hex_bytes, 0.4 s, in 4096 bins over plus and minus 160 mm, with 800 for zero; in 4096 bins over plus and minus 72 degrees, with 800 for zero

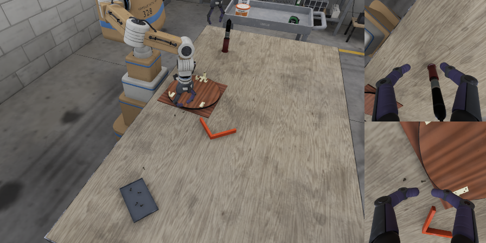R 18 773 876, 1 100 0, 83 0 56, 22, tips 0 -20 131, 0 19 131. L 229 647 1588, 2 100 -3, 88 -1 47, 64, tips 0 40 146, 0 -40 146. Base. Camera 824, 1 71 70, 100 -1 0

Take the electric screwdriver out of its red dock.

800800800800800800D238008008008008008007B08508078008008007E8800800800800800800800800800
